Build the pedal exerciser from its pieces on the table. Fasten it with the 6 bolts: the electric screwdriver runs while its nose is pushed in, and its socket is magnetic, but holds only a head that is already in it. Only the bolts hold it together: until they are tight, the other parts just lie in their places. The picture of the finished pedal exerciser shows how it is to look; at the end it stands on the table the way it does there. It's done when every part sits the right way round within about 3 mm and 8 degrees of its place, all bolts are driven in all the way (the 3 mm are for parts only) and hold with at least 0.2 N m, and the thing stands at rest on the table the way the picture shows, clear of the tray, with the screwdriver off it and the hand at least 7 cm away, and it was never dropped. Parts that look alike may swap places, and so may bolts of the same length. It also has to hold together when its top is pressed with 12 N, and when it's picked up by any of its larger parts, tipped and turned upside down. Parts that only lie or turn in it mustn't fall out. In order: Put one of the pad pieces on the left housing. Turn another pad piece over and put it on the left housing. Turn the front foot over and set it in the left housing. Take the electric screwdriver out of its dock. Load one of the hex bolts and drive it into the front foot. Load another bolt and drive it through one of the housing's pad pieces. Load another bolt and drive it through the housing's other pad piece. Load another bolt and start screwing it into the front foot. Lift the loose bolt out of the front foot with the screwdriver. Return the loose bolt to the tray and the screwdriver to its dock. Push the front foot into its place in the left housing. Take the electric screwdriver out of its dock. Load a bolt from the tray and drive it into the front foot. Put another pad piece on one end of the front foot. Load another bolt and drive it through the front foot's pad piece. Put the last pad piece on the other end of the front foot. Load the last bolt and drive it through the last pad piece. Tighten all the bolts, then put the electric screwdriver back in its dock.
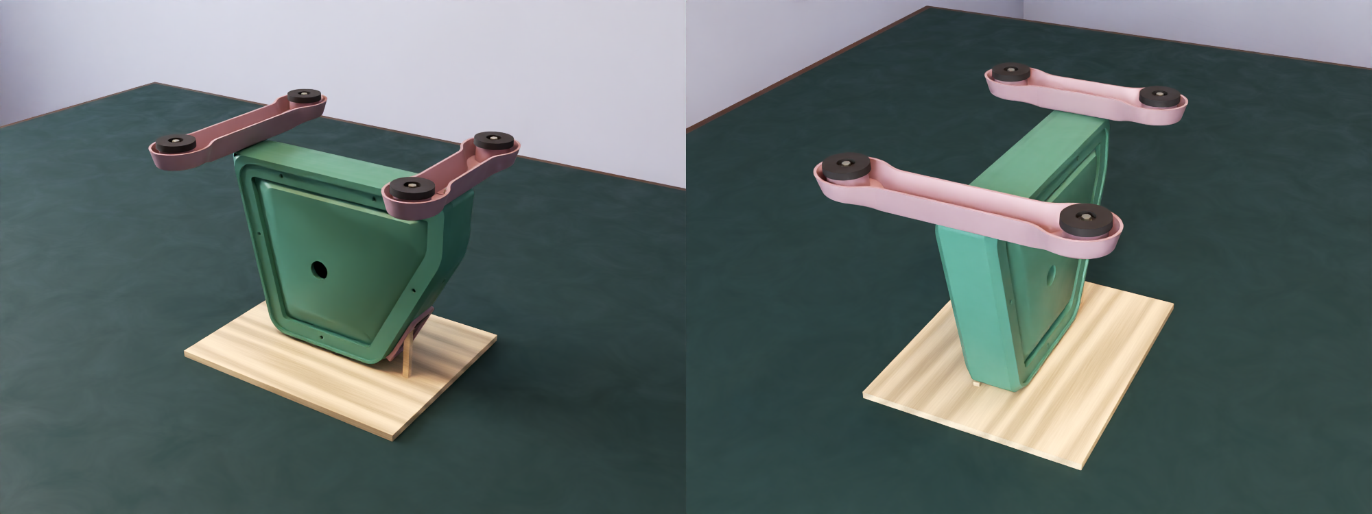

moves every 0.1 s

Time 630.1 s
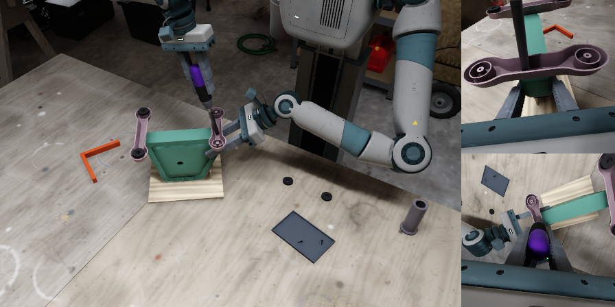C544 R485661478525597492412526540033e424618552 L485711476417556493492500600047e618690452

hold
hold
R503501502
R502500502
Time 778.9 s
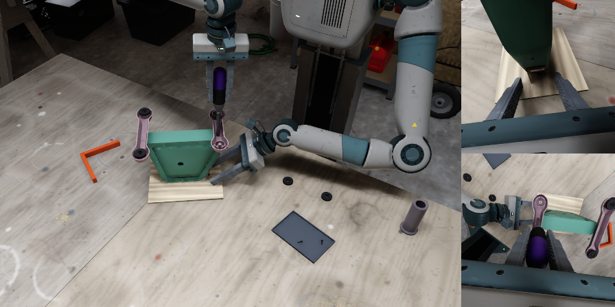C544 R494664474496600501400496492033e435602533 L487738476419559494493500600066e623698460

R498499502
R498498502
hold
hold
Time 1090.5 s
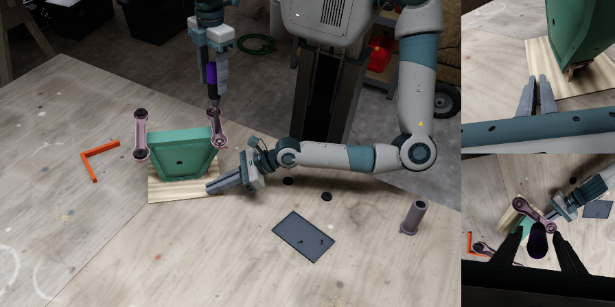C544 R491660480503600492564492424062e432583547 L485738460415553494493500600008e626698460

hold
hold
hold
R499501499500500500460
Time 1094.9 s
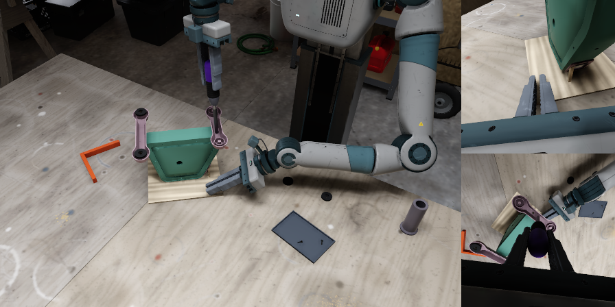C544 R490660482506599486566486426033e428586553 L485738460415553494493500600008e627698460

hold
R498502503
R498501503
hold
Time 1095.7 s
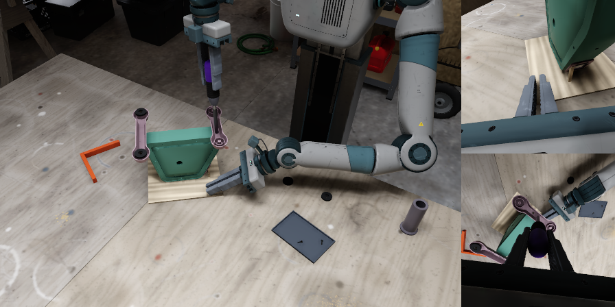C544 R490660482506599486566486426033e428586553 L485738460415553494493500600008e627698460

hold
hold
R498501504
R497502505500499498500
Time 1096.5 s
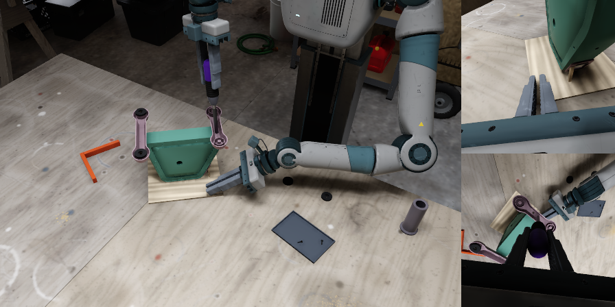C544 R489660483507598483566483427033e427586556 L485738459415553494493500600008e627698460

hold
R497503505
hold
hold
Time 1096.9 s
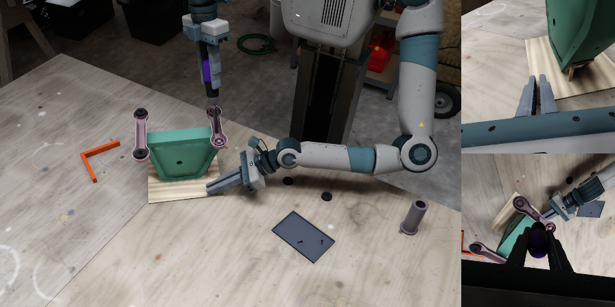C544 R489660483508598484566483427033e426587557 L485738459415553494493500600008e627698460

R497502505
hold
hold
hold
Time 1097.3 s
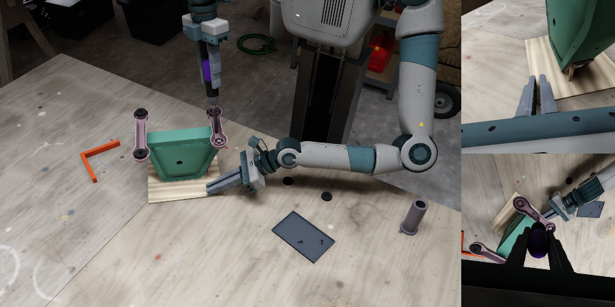C544 R489660483508598484566483427033e426587557 L485738459415553494493500600008e627698460

R496504504
R496502505
hold
R496503504
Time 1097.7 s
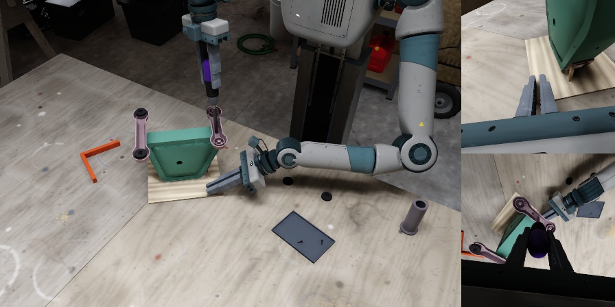C544 R489660483508598483566482427032e426587557 L485738459415553494493500600008e627698461

R495503506499500499500
R495503506499500499500
R495504506499500499500
hold
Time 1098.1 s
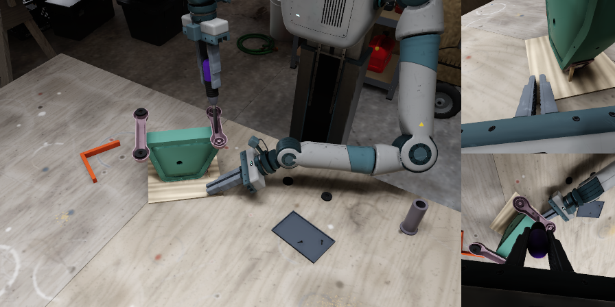C544 R489660484508598482566482427033e426587557 L485738459415553494493500600008e627698461

hold
hold
hold
hold
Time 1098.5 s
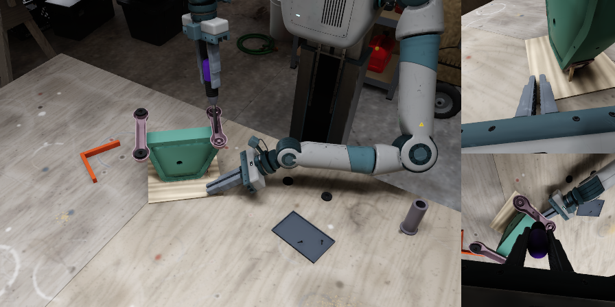C544 R489660484507598481566481427033e426587558 L485738459415553494493500600008e627698460

hold
hold
hold
hold
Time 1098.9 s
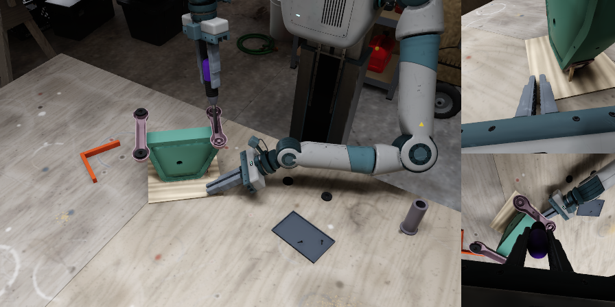C544 R489660484507598481566481427033e426587558 L485738459415553494493500600008e627698461

hold
hold
hold
R496503507500499498500
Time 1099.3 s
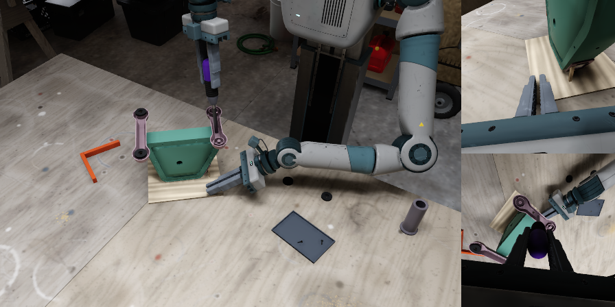C544 R489660484507598481566481427033e426587558 L485738459415553494493500600008e627698461

R495504508
R495504509500499497500
hold
hold
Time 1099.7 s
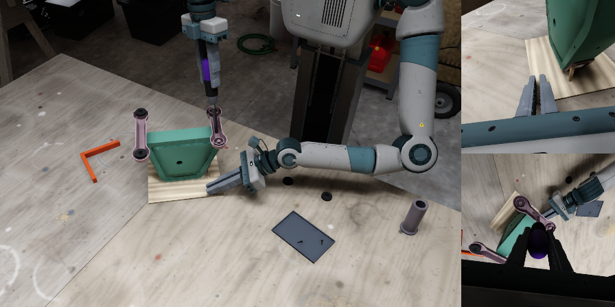C544 R489660484508598481566480428033e425588559 L485738459415553494493500600008e627698461

R495504508
hold
R496505506
R497504506
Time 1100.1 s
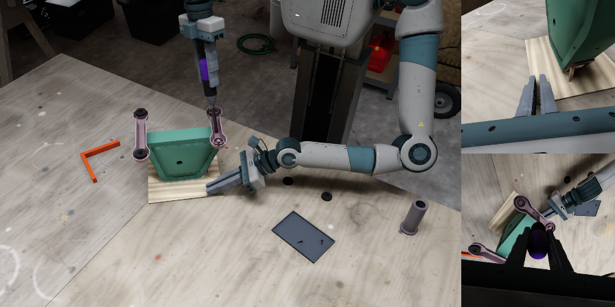C544 R488660485510597479566477428032e424589562 L485738459415553494493500600008e627698460

hold
hold
hold
hold
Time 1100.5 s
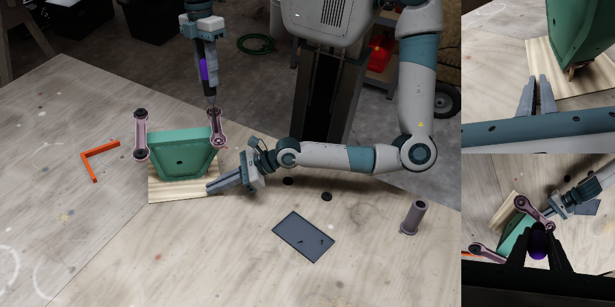C544 R488660485510597478566477428032e424589563 L485738459415553494493500600008e627698460

hold
hold
hold
R498503505503500499500
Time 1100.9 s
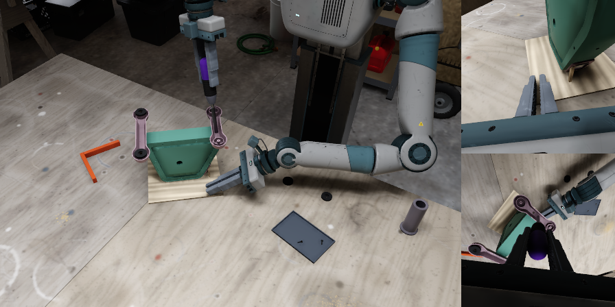C544 R488660485510597478566477428033e424589563 L485738459415553494493500600008e627698460

R498503506501500498500
R497503506500500497500
hold
R498503505500499497500
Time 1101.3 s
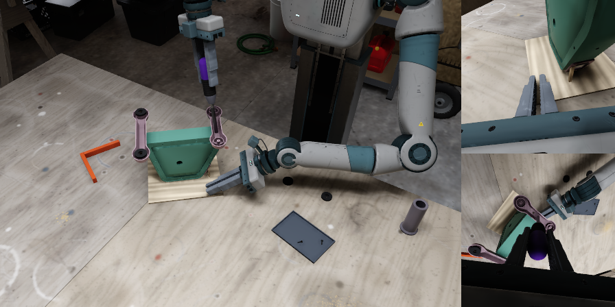C544 R487660486511597477565475428033e423590564 L485738459415553494493500600008e627698461

hold
hold
hold
hold
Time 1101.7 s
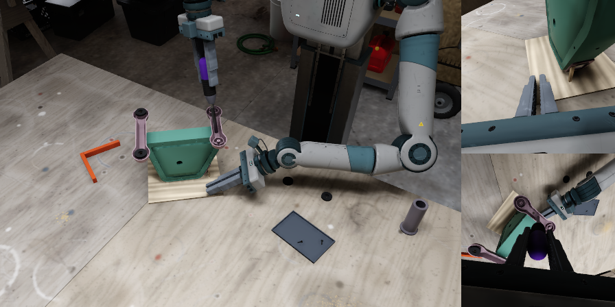C544 R488660486511597477566475429033e423590565 L485738459415553494493500600008e627698460

hold
hold
hold
hold
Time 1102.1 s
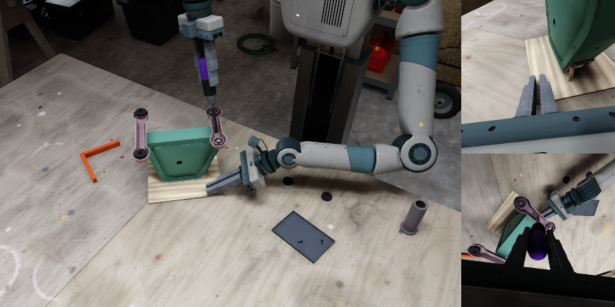C544 R488660486512597477566475429033e423590565 L485738459415553494493500600008e627698461

hold
R498503504
hold
R498503505499500498500
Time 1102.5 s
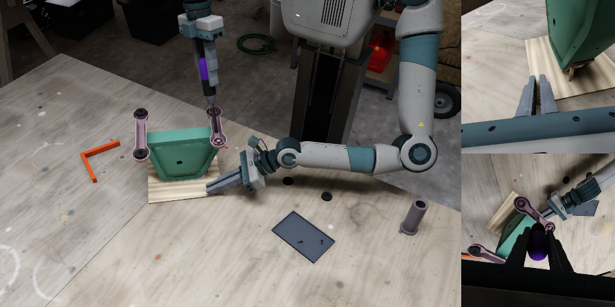C544 R488660486512597477566475429033e423590565 L485738459415553494493500600008e627698460

R497504506
hold
R496504506498500498500
hold
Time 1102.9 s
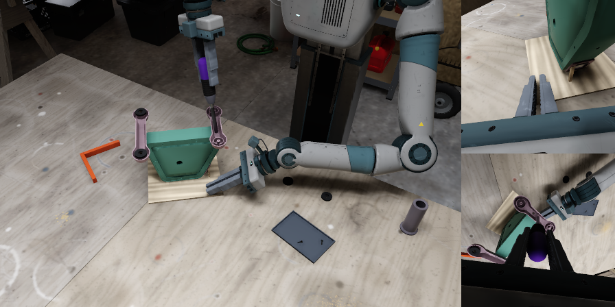C544 R488660486512596476566474429033e422590566 L485738459415553494493500600008e627698461

hold
hold
hold
hold
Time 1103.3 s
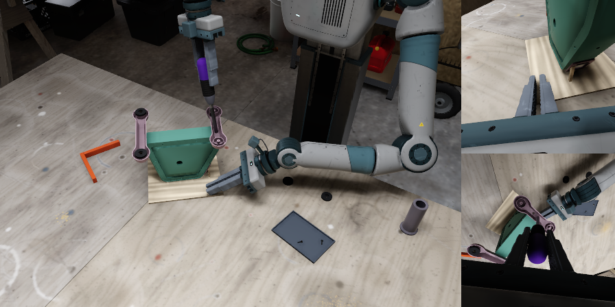C544 R488660486512596476566474429033e422591566 L485738459415553494493500600008e627698461

hold
hold
hold
R496504504
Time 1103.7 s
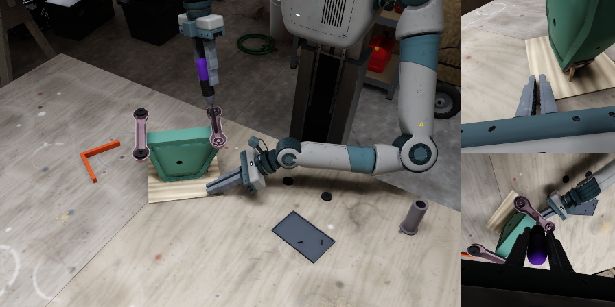C544 R488660487512596475566474430033e422591566 L485738459415553494493500600008e627698460

hold
R496504504
hold
R496505505
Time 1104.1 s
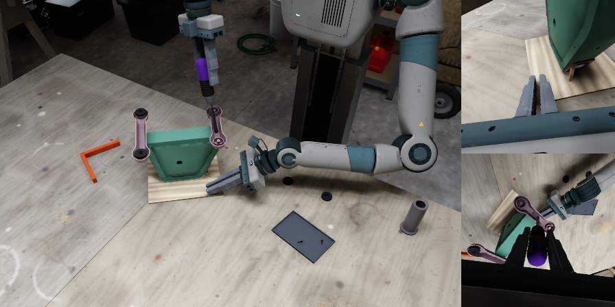C544 R488660487512596474566473430033e422591566 L485738459415553494493500600008e626698460

R495504506500501498500
R494504507499501498490
R495505507499501498490
R495505507500501498490
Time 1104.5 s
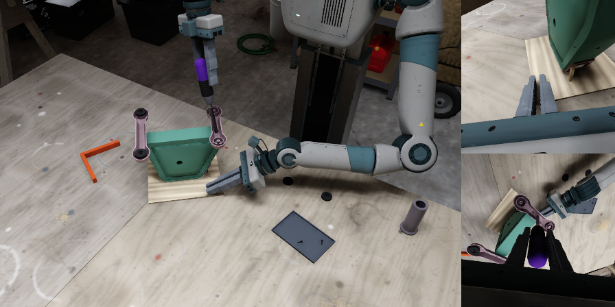C544 R487661487511595472566472430033e422591568 L485738459415553494493500600008e627698460

hold
hold
hold
R495504506
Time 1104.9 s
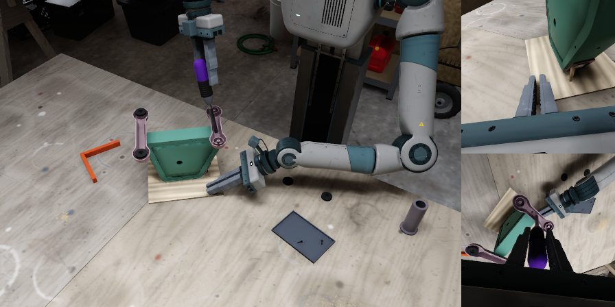C544 R487661487512595471566470431032e421592569 L485738459415553494493500600008e626698460

R495505506
R495504506
R492505505503502501472
hold
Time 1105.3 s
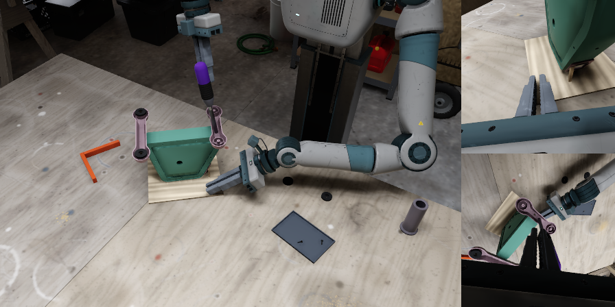C544 R487661489514595472565470430005e421593570 L485738460415553494493500600008e626698460

R500500498500500500500 L499501499500500500500
hold
R504498499499499499500
hold
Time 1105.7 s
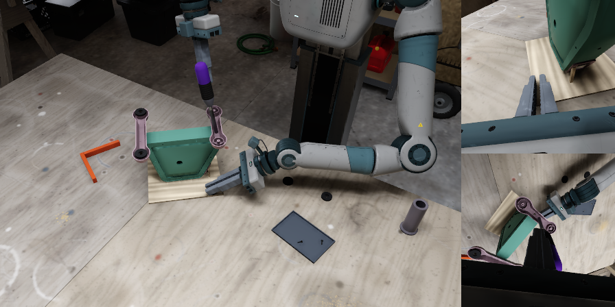C544 R486662488514595473565470430000e421593570 L485738459414551494493500600008e627699461

hold
hold
hold
hold
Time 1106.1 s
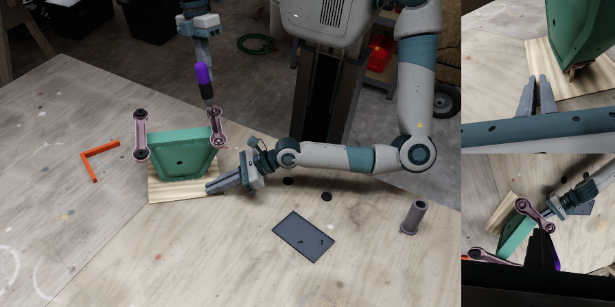C544 R487661488515595472565470431000e421593571 L485738459415553494493500600008e627698461

hold
hold
hold
hold
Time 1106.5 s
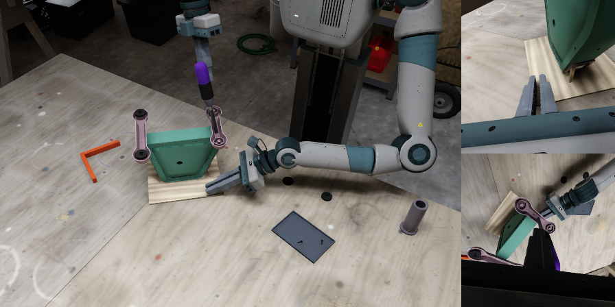C544 R487661488515595472565469431000e421593571 L485738459415553494493500600008e627698461

hold
hold
hold
hold
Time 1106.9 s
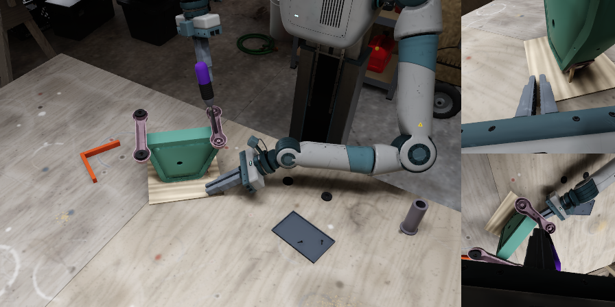C544 R487661488515595472565469431000e421593571 L485738459415553494493500600008e627698461

R501500500
hold
hold
hold
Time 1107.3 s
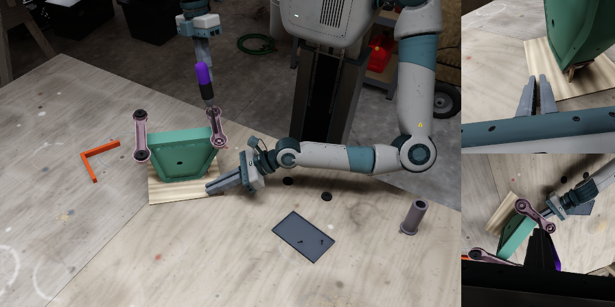C544 R487661488515595472565469431000e421593571 L485738459415553494493500600008e627698461

hold
hold
hold
hold
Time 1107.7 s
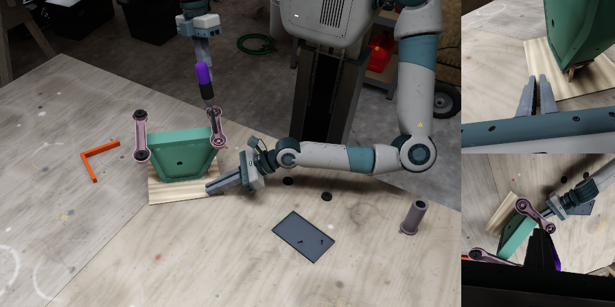C544 R487661488515595472565469431000e421593571 L485738459415553494493500600008e627698461

hold
hold
hold
hold
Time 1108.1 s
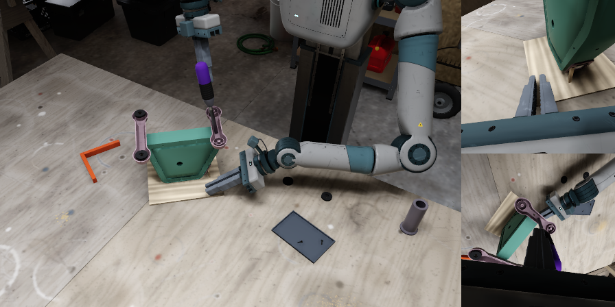C544 R487661488515595472565469431000e421593571 L485738459415552494493500600008e627698461

hold
hold
hold
hold
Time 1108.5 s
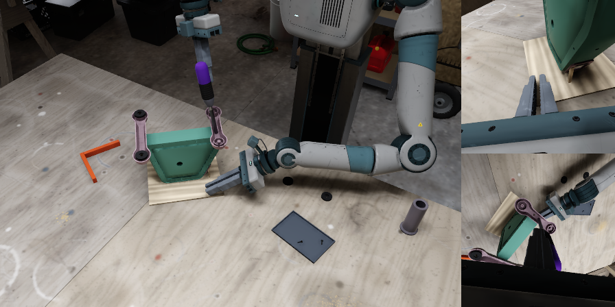C544 R487661488515595472565470431000e421593571 L485738459415553494493500600008e627698461

hold
hold
hold
hold
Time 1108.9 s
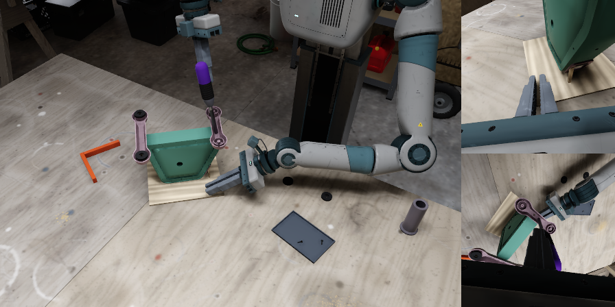C544 R487661488515595472565470431000e421593571 L485738459415553494493500600008e627698461

hold
hold
hold
hold
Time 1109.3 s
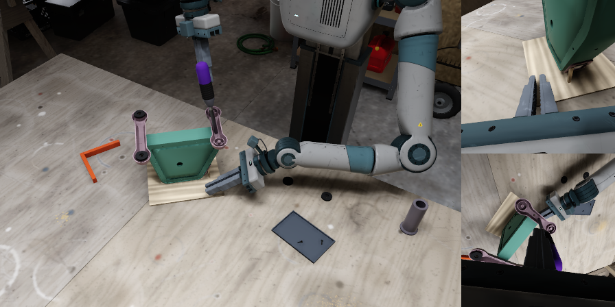C544 R487661488515595472565469431000e421593571 L485738459415553494493500600008e627698461

hold
hold
hold
hold
